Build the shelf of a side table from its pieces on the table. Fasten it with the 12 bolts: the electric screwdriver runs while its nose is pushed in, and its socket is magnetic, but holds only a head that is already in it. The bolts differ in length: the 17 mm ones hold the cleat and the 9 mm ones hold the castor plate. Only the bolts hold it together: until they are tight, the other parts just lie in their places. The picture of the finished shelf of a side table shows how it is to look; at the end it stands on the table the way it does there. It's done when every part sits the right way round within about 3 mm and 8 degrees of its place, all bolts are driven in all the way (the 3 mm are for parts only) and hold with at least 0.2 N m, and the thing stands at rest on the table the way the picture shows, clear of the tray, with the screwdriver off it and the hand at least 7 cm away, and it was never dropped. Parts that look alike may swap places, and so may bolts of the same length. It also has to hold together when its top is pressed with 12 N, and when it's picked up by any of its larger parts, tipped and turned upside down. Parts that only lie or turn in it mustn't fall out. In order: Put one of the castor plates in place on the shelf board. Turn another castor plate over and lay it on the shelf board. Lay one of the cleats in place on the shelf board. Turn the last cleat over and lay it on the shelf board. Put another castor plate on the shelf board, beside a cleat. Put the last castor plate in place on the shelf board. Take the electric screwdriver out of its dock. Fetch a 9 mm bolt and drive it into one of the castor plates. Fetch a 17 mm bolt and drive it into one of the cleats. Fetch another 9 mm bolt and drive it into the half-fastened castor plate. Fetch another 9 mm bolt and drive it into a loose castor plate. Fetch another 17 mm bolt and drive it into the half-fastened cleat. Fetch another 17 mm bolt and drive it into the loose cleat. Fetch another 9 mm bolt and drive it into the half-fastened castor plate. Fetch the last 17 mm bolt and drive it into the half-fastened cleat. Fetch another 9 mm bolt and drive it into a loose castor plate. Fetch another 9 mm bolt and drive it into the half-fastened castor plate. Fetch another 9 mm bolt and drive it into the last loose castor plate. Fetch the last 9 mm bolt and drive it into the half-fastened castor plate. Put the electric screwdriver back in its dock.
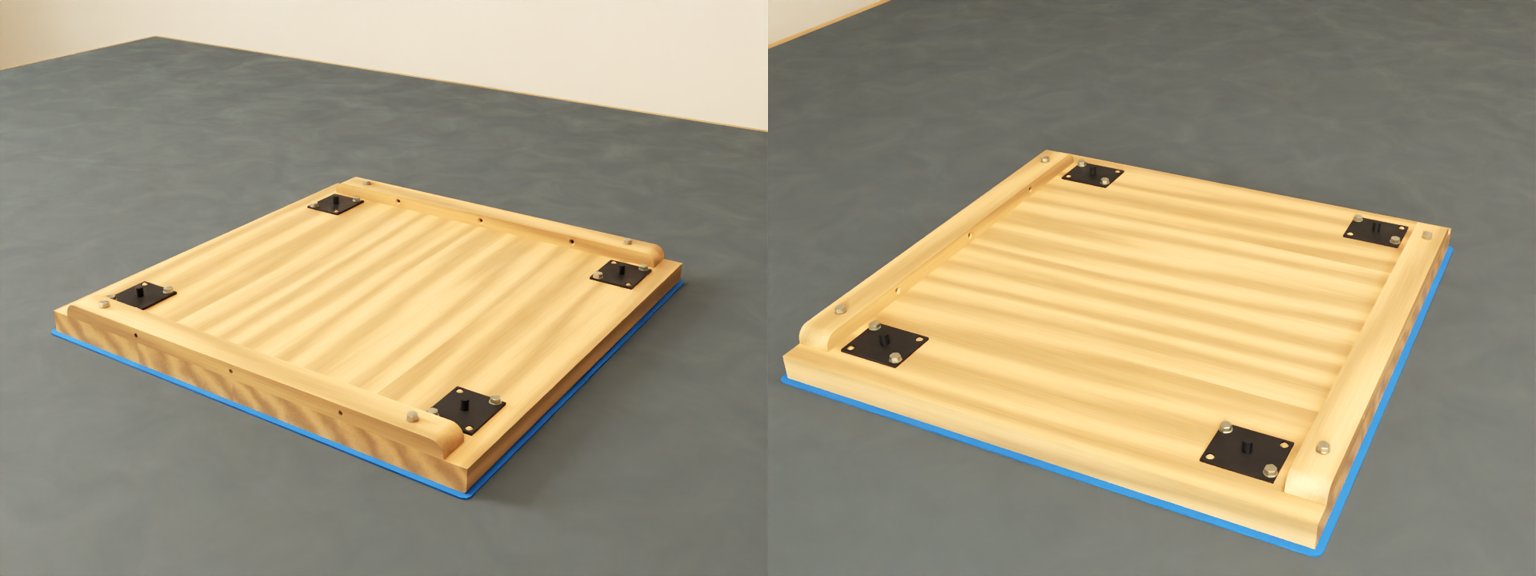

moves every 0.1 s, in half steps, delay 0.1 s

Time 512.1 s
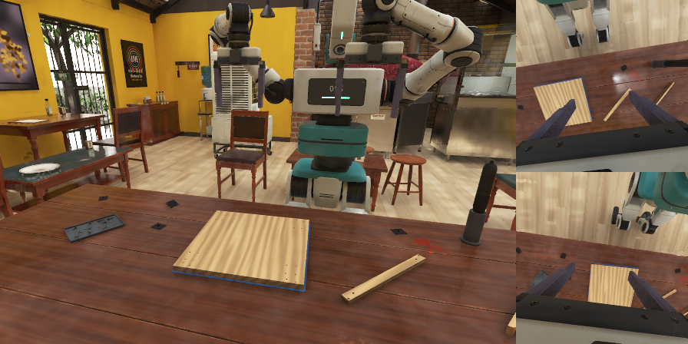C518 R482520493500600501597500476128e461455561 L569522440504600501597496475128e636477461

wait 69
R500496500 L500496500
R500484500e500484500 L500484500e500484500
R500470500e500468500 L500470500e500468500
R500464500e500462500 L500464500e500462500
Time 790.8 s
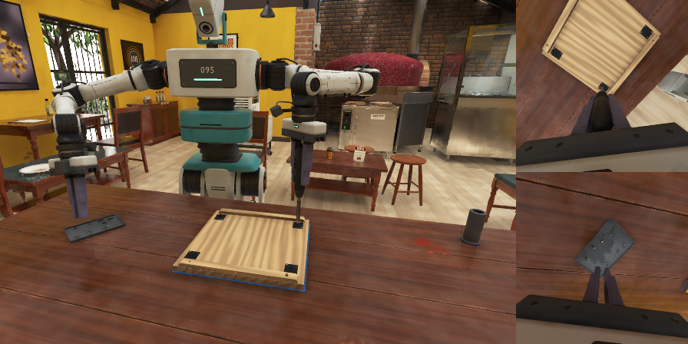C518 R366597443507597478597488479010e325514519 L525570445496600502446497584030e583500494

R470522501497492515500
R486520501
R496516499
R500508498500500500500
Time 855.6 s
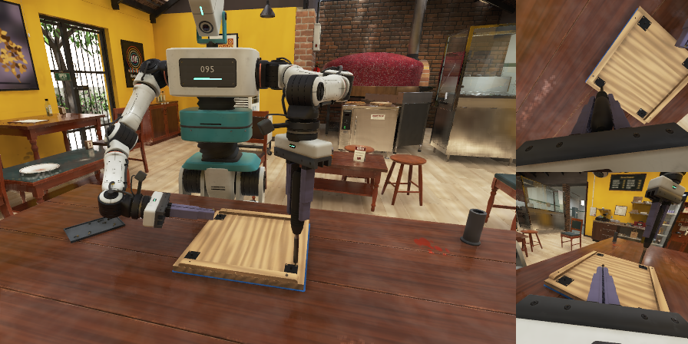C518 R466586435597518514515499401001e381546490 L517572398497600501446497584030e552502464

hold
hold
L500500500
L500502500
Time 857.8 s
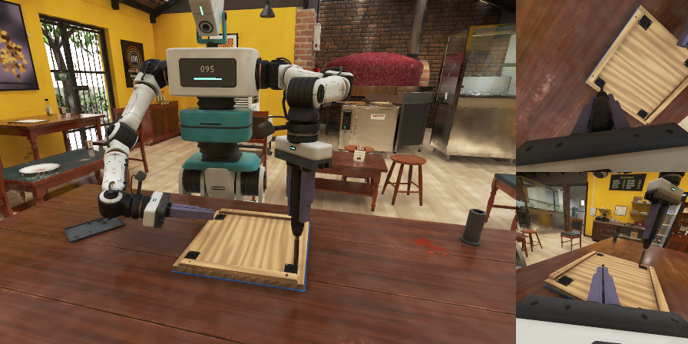C518 R466586435597518514515499401001e381546490 L518573398496600501446497584030e553503464

L501500506
L497500505
L494500503
L494500501
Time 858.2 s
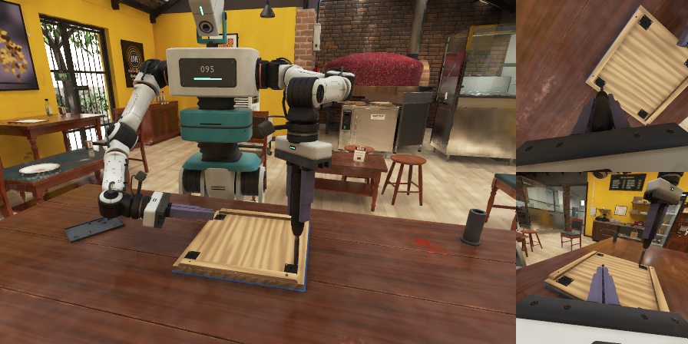C518 R467586435597518514515499401001e381546490 L518573398497600500446498584030e554503464

L496500499
L499500496
L502502498
L500504500
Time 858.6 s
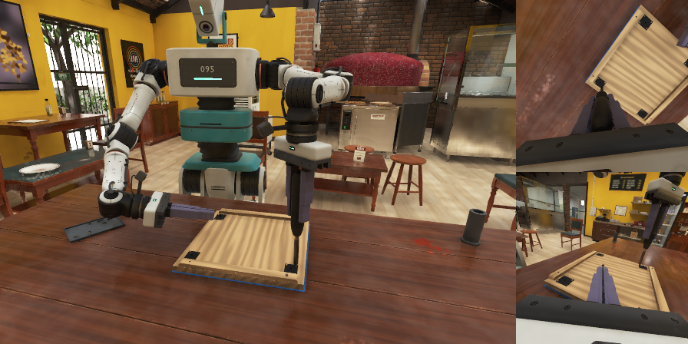C518 R467586435597518514515499401001e381546490 L518573398497600501446497584030e552503464

L498508502
L498512502
L498514502
L500514502
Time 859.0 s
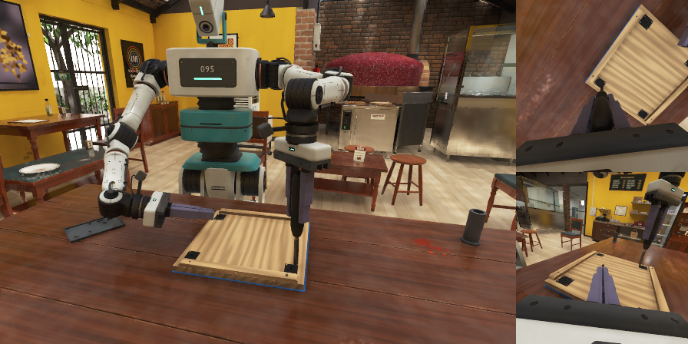C518 R466586435597518514515499401001e381546490 L517574398497600501446498584030e553503464

hold
hold
hold
L499512504
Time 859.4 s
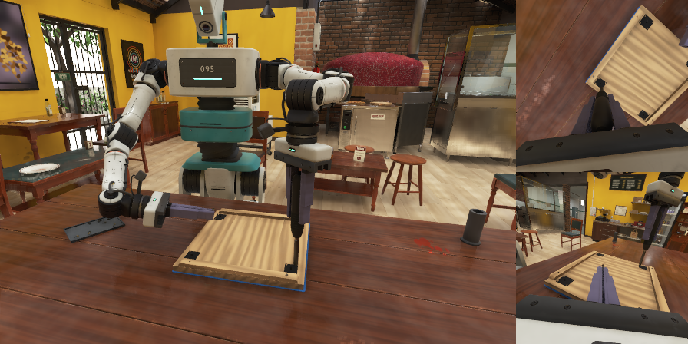C518 R466586435597518514515499401001e381546490 L518574398496600500446498584030e553503464

hold
L500508502
hold
hold
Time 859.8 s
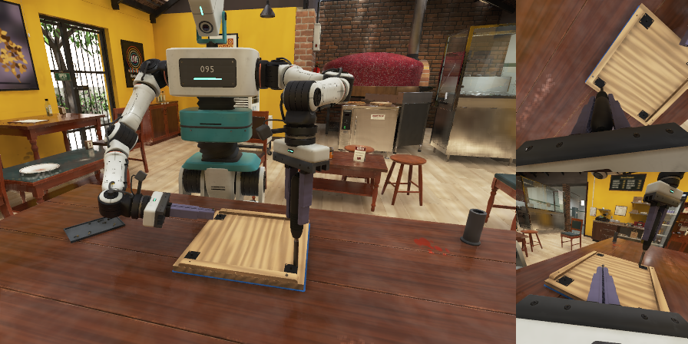C518 R466586435597518514515499401001e381546490 L517575398497600500446498584030e553504464

hold
L497510505
L501510506504500501500
L498508502
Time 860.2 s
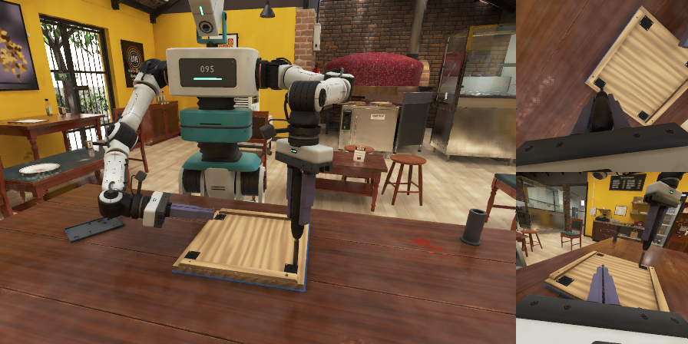C518 R467586435597518514515499401001e381546490 L518575398495600501445497583030e554504464

hold
L498508502
hold
hold
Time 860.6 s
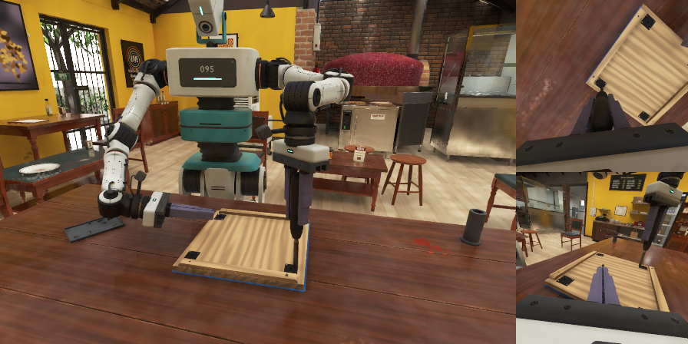C518 R466586435597518514515499401001e381546490 L518575398496600499445499583030e553504464

hold
L498508502
hold
hold
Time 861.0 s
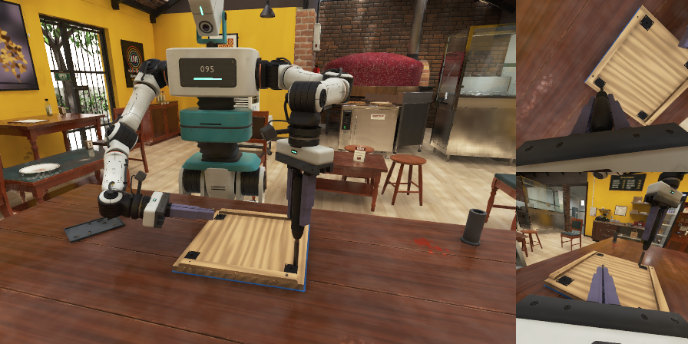C518 R466586435597518514515499401001e381546490 L518575398495600502444496583030e553504464

L499510504
L495510505
hold
hold
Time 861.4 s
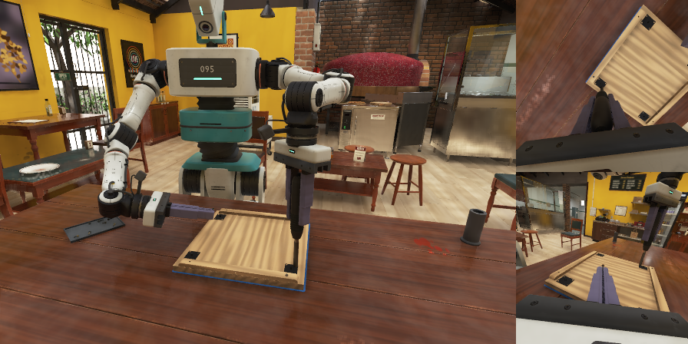C518 R467586435597518514515499401001e381546490 L518575398495600499445498583030e554504465

L496508501
hold
hold
hold
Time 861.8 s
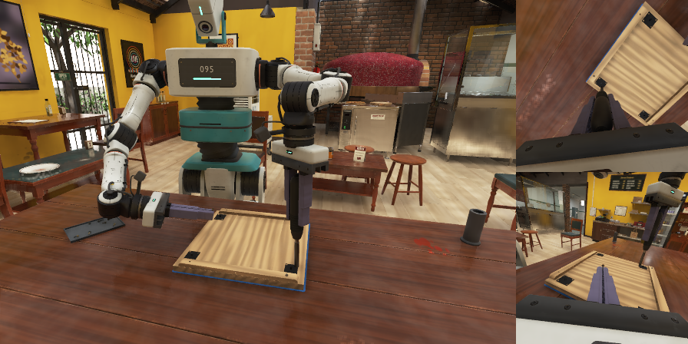C518 R466586435597518514515499401001e381546490 L518575398498600499445500583030e552503463

hold
hold
L499508504
hold
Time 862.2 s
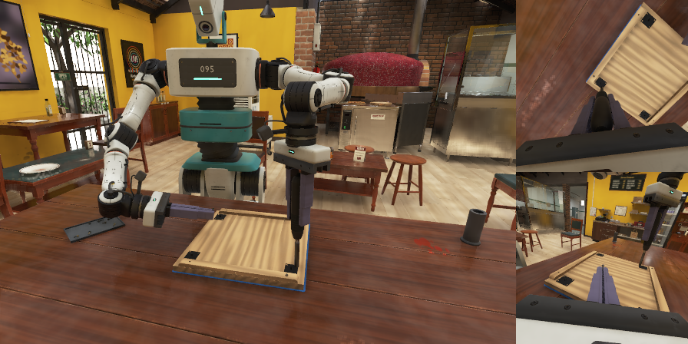C518 R466586435597518514515499401001e381546490 L518575398497600499445499584030e553504464

hold
hold
hold
hold
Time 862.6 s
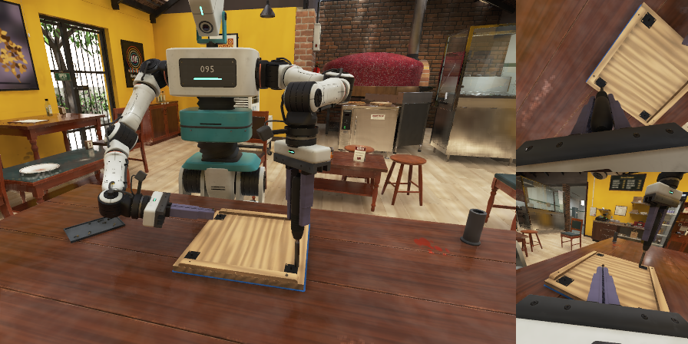C518 R466586435597518514515499401001e381546490 L518575398498600499446500584030e553504464

hold
hold
hold
hold
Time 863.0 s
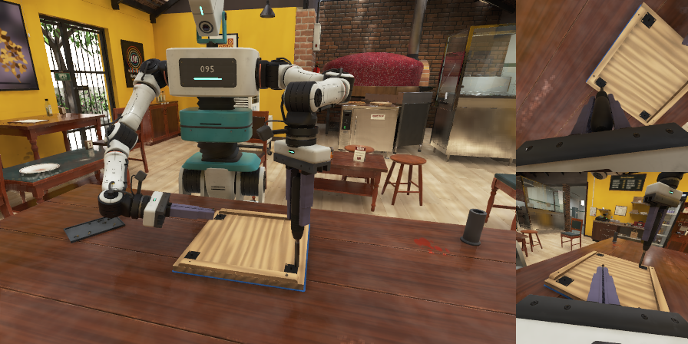C518 R466586435597518514515499401001e381546490 L518575398498600499446500584030e553504464

hold
hold
hold
hold
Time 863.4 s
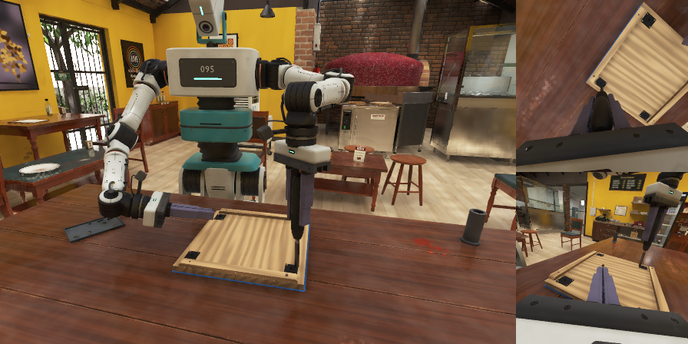C518 R466586435597518514515499401001e381546490 L518575398498600499446500584030e553504464

hold
hold
hold
hold
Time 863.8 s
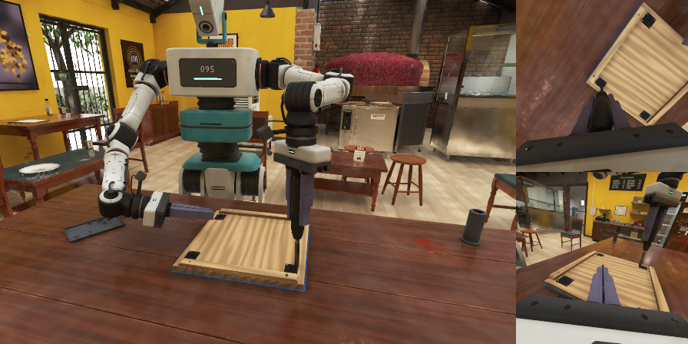C518 R466586435597518514515499401001e381546490 L518575398498600499446500584030e553504464

hold
hold
hold
hold
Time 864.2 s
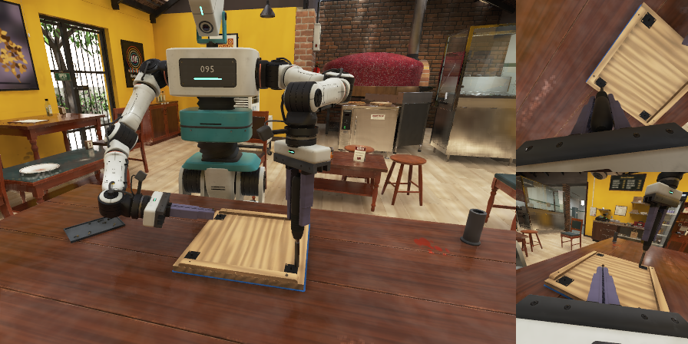C518 R466586435597518514515499401001e381546490 L518575398498600499446500584030e554504464

hold
hold
hold
hold
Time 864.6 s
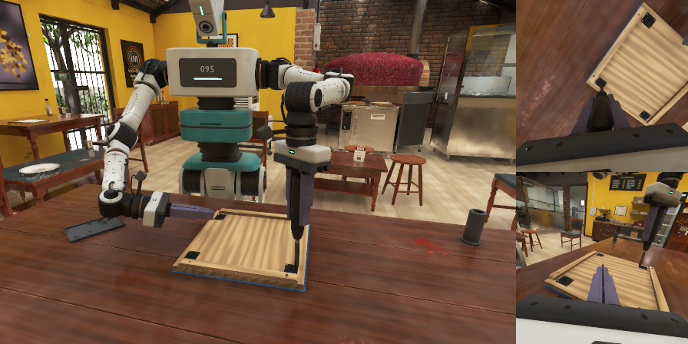C518 R466586435597518514515499401001e381546490 L518575398498600499446500584030e553504464

hold
hold
hold
hold
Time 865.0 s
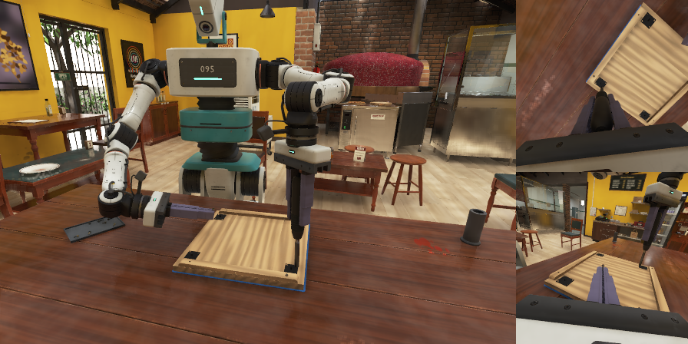C518 R466586435597518514515499401001e381546490 L518575398497600499445499584030e553504464

hold
hold
hold
hold
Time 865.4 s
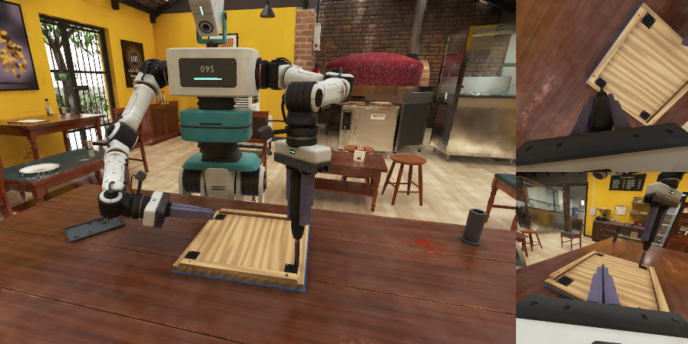C518 R466586435597518514515499401001e381546490 L518575398498600499446500584030e553504464

hold
hold
hold
hold
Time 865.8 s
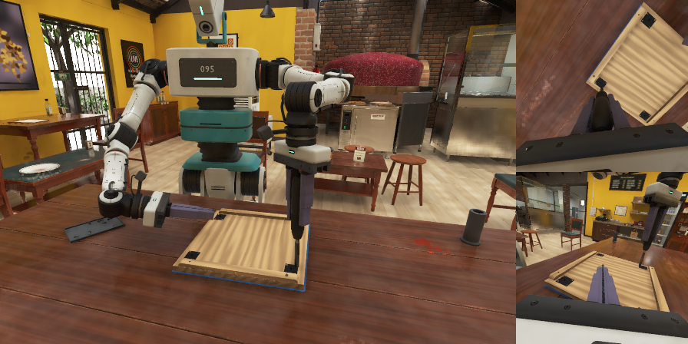C518 R466586435597518514515499401001e381546490 L518575398498600499446500584030e554504464

hold
hold
hold
hold
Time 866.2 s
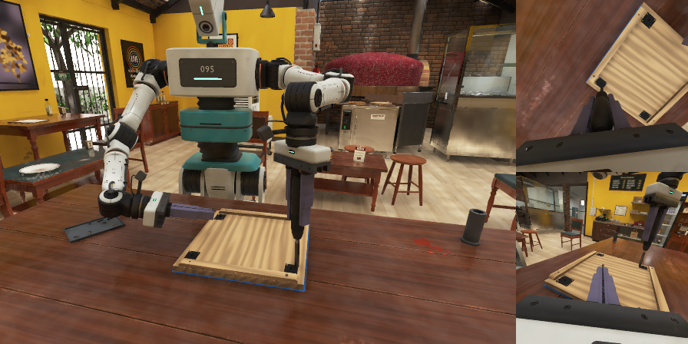C518 R466586435597518514515499401001e381546490 L518575398498600499446500584030e554504464

hold
hold
hold
hold
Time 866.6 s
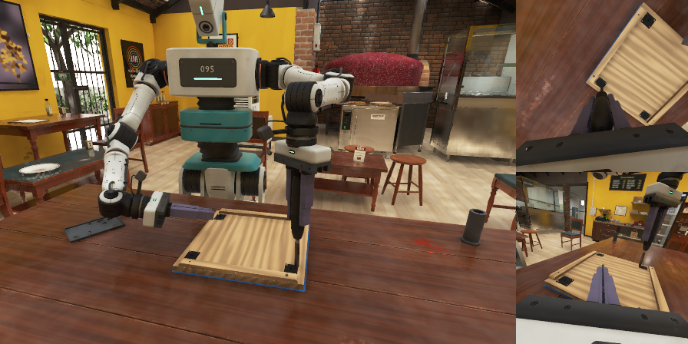C518 R466586435597518514515499401001e381546490 L518575398497600499446499584030e553504464

hold
hold
hold
hold
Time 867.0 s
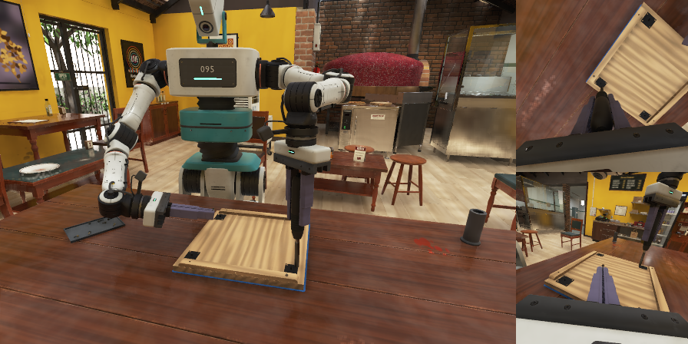C518 R466586435597518514515499401001e381546490 L518575398498600499446500584030e553504464

hold
hold
hold
hold
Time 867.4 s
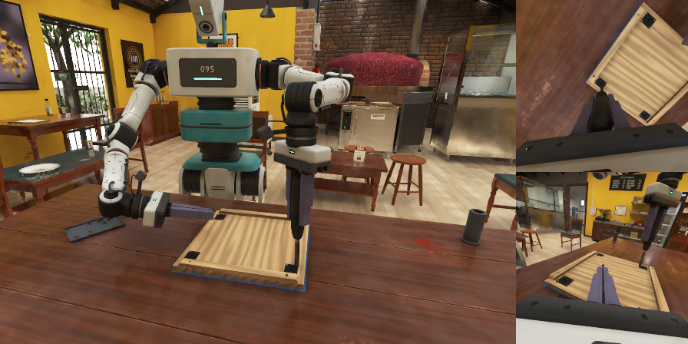C518 R466586435597518514515499401001e381546490 L518575398497600499446499584030e554504464

hold
hold
hold
hold
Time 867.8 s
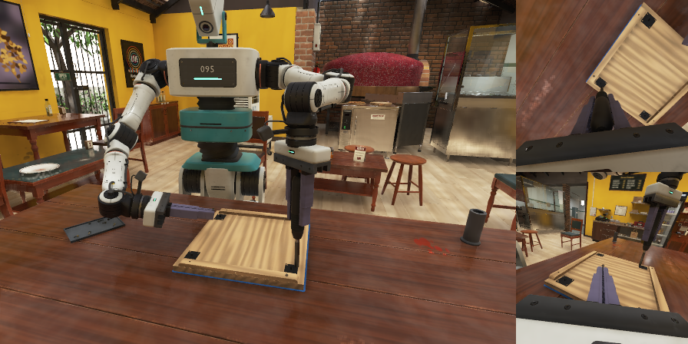C518 R466586435597518514515499401001e381546490 L518575398498600499446500584030e554504464

hold
hold
hold
hold
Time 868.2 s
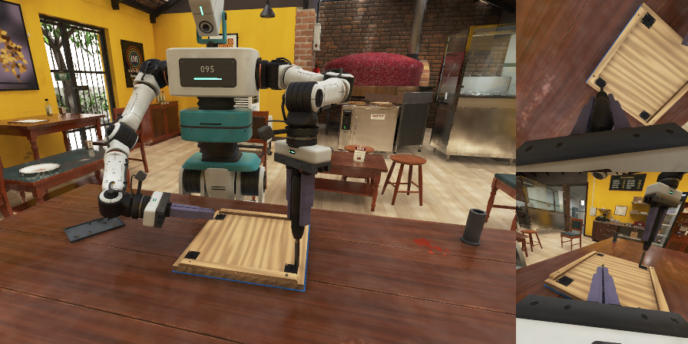C518 R466586435597518514515499401001e381546490 L518575398497600499446500584030e553504464

hold
hold
hold
hold
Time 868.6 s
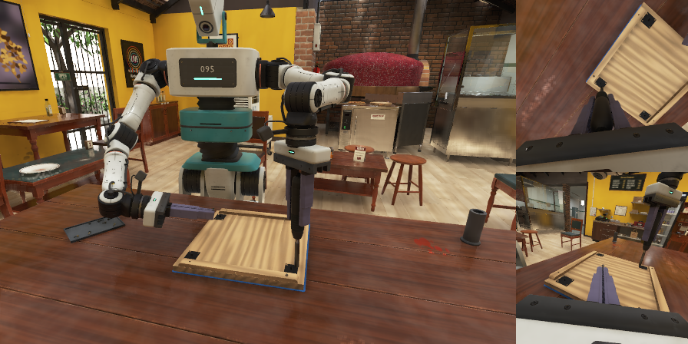C518 R466586435597518514515499401001e381546490 L518575398498600499446500584030e553504464

hold
hold
hold
hold
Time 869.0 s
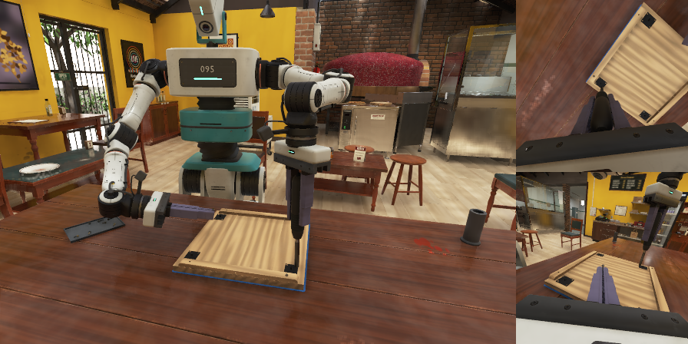C518 R466586435597518514515499401001e381546490 L518575398498600499446500584030e554504464

hold
hold
hold
hold
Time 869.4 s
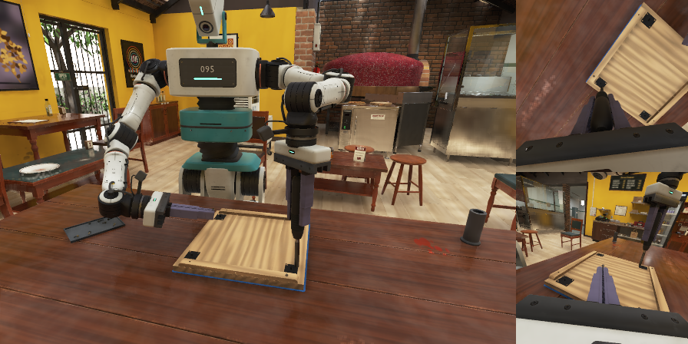C518 R466586435597518514515499401001e381546490 L518575398498600499446500584030e554504464

hold
hold
hold
hold
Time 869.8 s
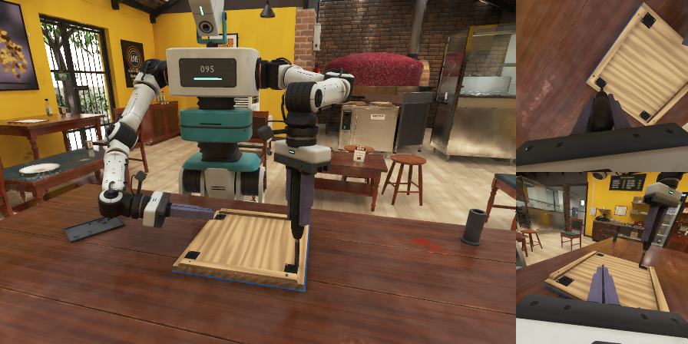C518 R466586435597518514515499401001e381546490 L518575398497600499446500584030e554504464

hold
hold
hold
hold
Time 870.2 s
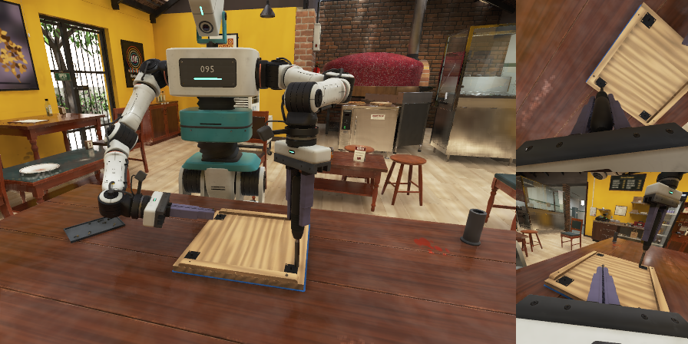C518 R466586435597518514515499401001e381546490 L518575398497600499446500584030e554504464

hold
hold
hold
hold
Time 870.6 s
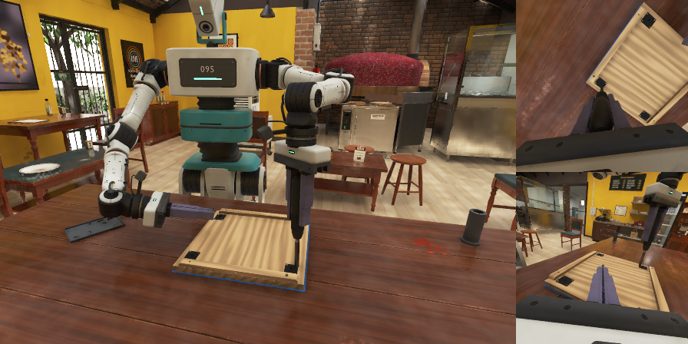C518 R466586435597518514515499401001e381546490 L518575398497600499446500584030e554504464

hold
hold
hold
hold
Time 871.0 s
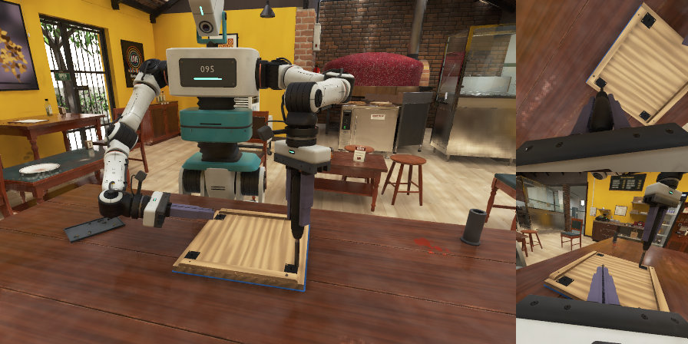C518 R466586435597518514515499401001e381546490 L518576398497600499446500584030e554504464

hold
hold
hold
hold
